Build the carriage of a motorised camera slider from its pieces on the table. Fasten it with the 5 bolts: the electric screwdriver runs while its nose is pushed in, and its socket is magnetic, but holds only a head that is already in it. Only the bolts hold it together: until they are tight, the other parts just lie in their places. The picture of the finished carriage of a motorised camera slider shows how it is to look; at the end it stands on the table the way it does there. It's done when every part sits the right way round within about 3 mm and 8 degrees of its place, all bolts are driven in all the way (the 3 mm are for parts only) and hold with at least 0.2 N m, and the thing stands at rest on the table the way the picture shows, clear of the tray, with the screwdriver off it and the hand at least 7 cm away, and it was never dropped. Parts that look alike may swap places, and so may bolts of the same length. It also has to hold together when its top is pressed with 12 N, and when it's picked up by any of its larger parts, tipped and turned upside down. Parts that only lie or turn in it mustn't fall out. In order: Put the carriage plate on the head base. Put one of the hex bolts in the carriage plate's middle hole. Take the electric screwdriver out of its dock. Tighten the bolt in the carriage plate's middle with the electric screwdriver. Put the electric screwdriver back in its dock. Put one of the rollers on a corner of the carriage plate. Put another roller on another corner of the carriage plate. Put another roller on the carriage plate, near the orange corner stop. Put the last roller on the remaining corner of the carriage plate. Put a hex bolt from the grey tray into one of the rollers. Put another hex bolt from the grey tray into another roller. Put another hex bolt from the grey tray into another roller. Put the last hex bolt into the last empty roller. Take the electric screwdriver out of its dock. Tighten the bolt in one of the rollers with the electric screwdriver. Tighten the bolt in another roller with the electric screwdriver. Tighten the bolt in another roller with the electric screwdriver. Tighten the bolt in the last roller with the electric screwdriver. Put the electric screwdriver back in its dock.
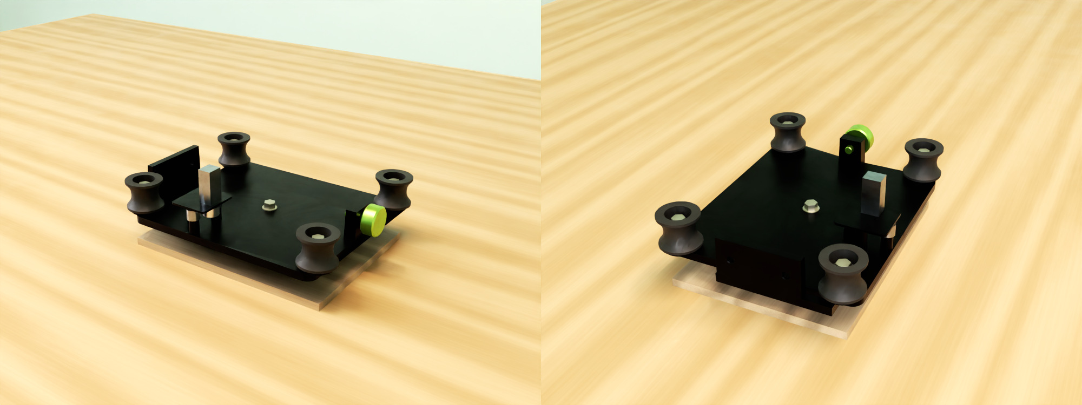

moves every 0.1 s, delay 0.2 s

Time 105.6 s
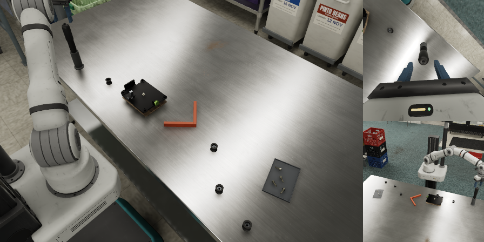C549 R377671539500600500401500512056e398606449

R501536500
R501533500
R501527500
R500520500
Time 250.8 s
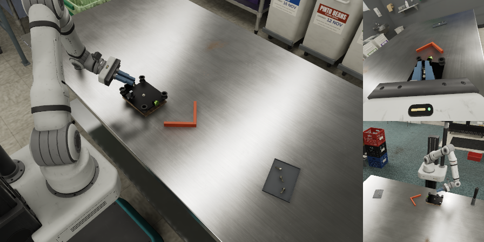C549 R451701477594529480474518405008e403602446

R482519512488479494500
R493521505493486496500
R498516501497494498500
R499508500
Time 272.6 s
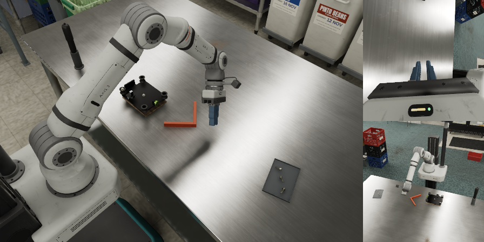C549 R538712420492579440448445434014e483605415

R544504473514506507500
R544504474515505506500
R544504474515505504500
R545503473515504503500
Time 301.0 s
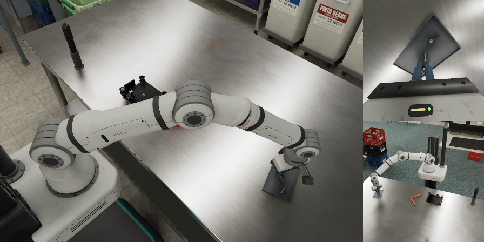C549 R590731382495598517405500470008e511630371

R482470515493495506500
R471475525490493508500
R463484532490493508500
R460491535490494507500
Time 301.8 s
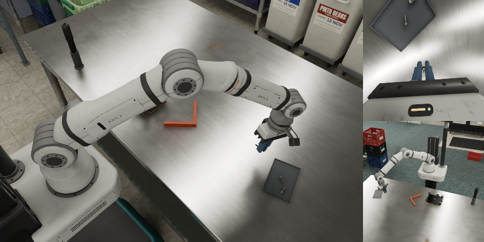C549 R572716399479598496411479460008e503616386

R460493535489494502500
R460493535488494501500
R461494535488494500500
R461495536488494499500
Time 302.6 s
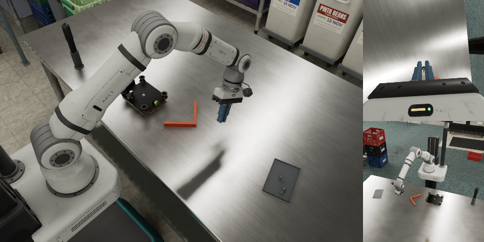C549 R537711431481589458419462455008e483605416

R461494535489494494500
R461493534490494494500
R460494533490494493500
R460494533490494492500
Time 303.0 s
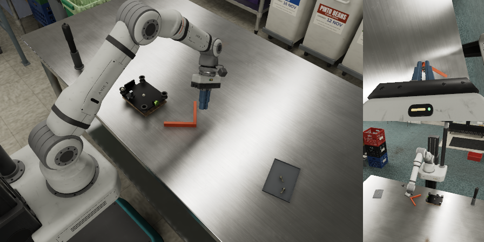C549 R521709446492581443420460454008e472605428

R460493533491493491500
R462493534492493490500
R463494533492493490500
R463495533492493489500
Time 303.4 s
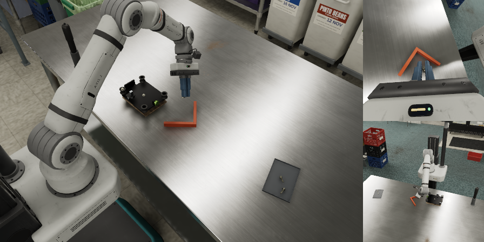C549 R504706460508573432420463452008e459607440

R461495533493493488500
R460495533494492487500
R461495533495492487500
R461495533496492487500
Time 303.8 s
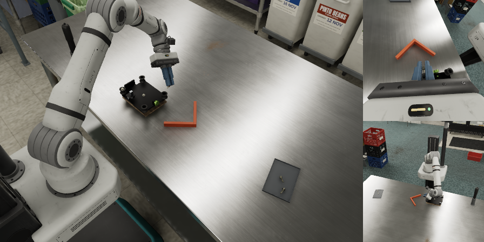C549 R489704474527562426420471447008e445612450

R461494534497491486500
R460495534498491485500
R461496534498490485500
R468505528499490485500
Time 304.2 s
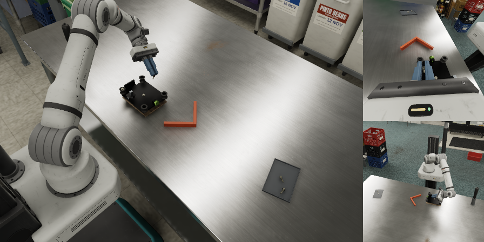C549 R475702487544552427422482440008e434618456

R479517519500491486500
R490522510501493490500
R497519504501496495500
R500512500
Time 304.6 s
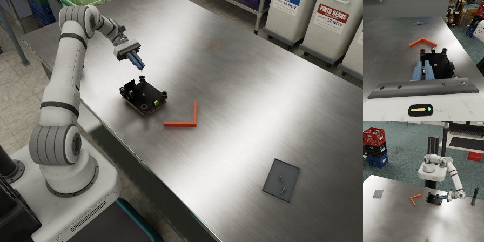C549 R461706500565537434430498429008e419630463

hold
hold
hold
hold
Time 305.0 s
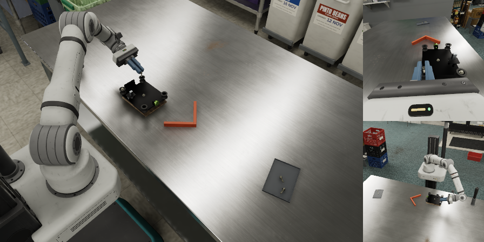C549 R461710500568536436431500427008e419632464

hold
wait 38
R499502501500500499500
R499504501499500499500
R500505501
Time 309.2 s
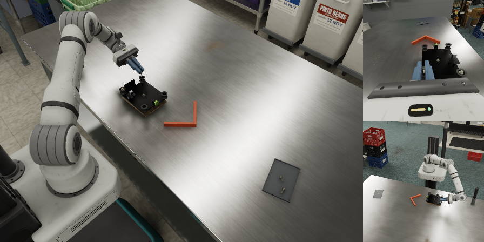C549 R461710500568536436431500427008e419632464

R501504500
R501504500
R500505500
R500504500
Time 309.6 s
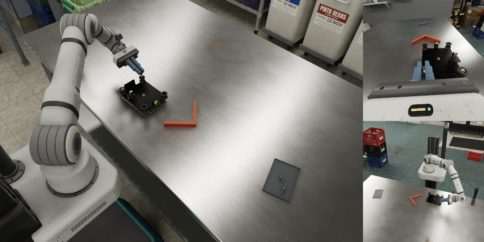C549 R461712500568535436431500427008e419635465

R500503500
R500502500
R500502500
R500501500
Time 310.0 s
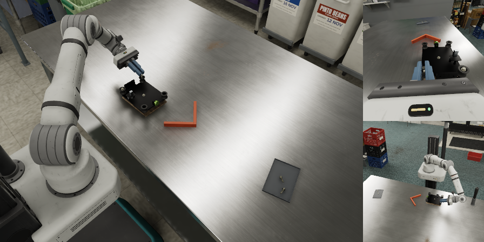C549 R461714501568535436431500427008e419636465

R500501501
hold
R499500500
R499500499
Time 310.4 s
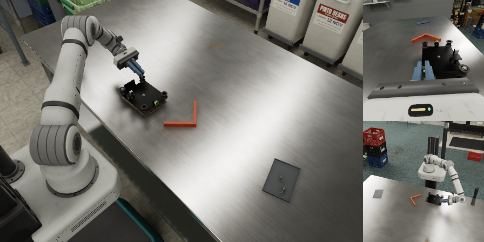C549 R461714501568535436431500427008e419636465

R499500498
R501499498
hold
R502499500
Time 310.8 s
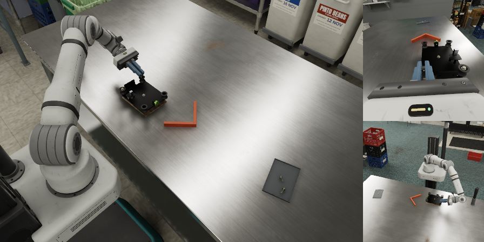C549 R461714500568535436431500427008e419636465

R501500501
hold
R499500501
hold
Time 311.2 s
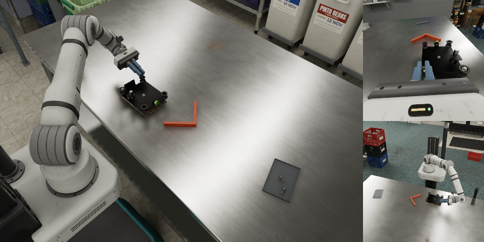C549 R461714500568535436431500427008e419636465

hold
R500501499
R500503500
R500504500
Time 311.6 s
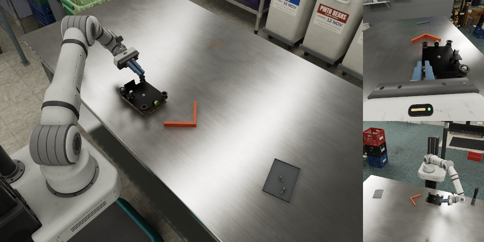C549 R461714501568535436431500427008e419636465

R500503500
R500502500
hold
R500502500
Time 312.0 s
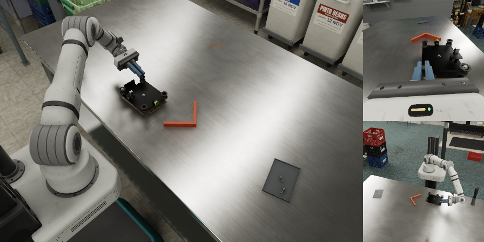C549 R461715501568535436431500427008e419637466

hold
R500502499
R500503499
hold
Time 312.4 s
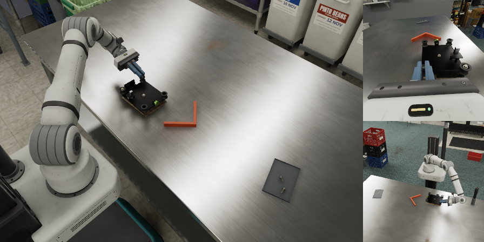C549 R461716501568535436431500427008e419638466

R500500500
hold
hold
hold
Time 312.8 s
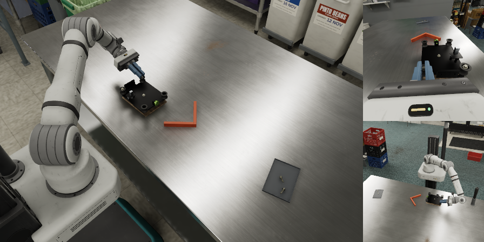C549 R461716501568535436431500427008e419638466

hold
hold
hold
hold
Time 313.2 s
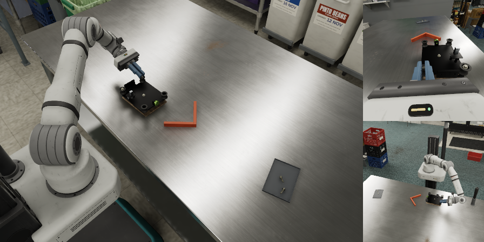C549 R461716501568535436431500427008e419638466

hold
hold
hold
hold
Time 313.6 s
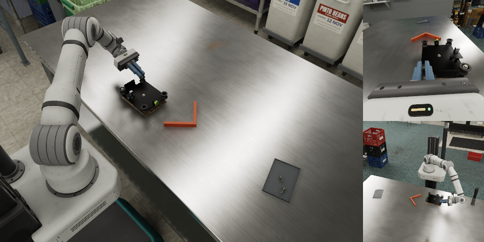C549 R461716501568535436431500427008e419638466

hold
hold
R500501500
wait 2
R500501500
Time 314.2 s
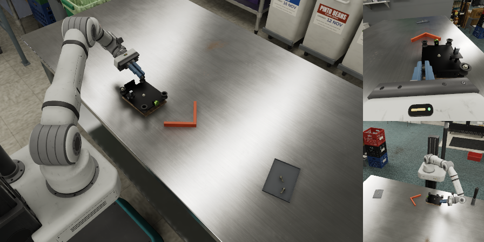C549 R461716500568535436431500427008e419638466

R500501499
hold
hold
hold
R500501499
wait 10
R500500499
hold
hold
hold
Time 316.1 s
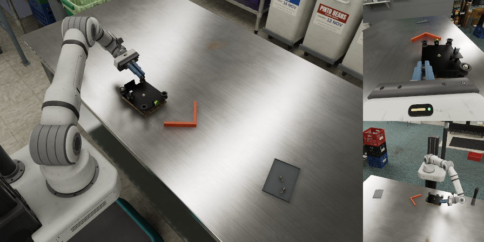C549 R461716500568535436431500427008e419638466

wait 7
R500500500
hold
hold
R500500500
hold
hold
hold
hold
hold
hold
R500500500500500500515
R500500500500500500503
hold
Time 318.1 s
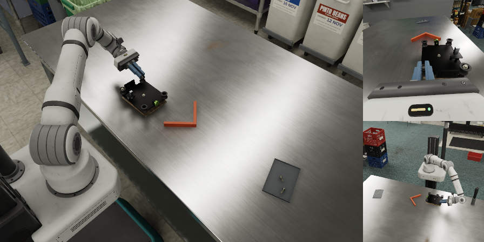C549 R461716500568535436431500427008e419638466

hold
R501498500
R501497500
R500497500500500500507
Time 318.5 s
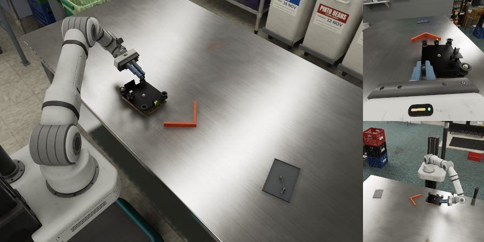C549 R461716500568535436431500427011e419638466

hold
R499499500
hold
hold
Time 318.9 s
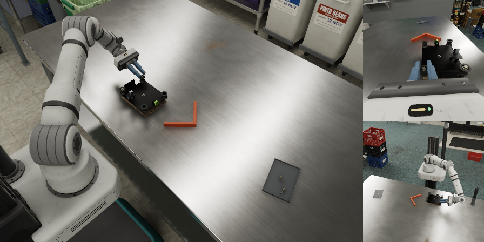C549 R461715501568535436431500427018e419637466

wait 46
R500498500500500500496
R501490499502502500500
R504480497506505499500
R514476488512512497500
R526479477517518495500
R536489469519521493500
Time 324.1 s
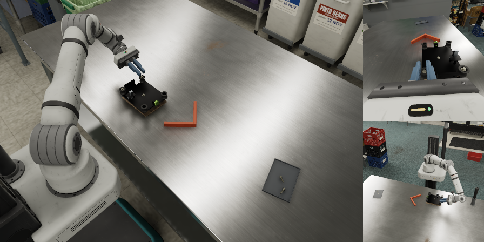C549 R462711500566537435429503430014e420633464

R540497465518521493500
R540502464517521493500
R540502464516521493500
R540501464516521492500
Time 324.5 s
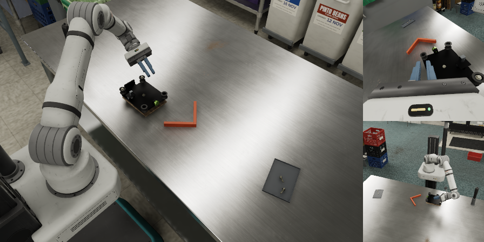C549 R477706486549550429413528459014e436618456

R540501463515521491500
R540503463515522491500
R541504463515522491500
R541504463514523491500
